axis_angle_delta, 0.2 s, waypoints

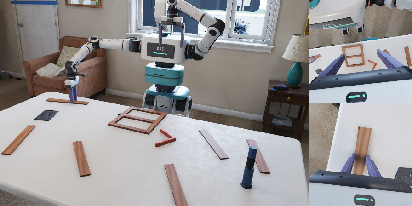R 421 -550 16, 0 0 -100, 98 22 0, 44. L 281 118 462, 0 0 -100, 0 100 0, 128. Base. Camera 1937 677 767, -86 -34 -37, -38 92 3

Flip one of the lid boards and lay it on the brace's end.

right position: 0.1 0.0 1.0; rotation: -0.42 -0.91 0.03 0.1; gripper: 3.1
left position: 0.0 0.0 0.0
base: 0.0 0.0 0.0
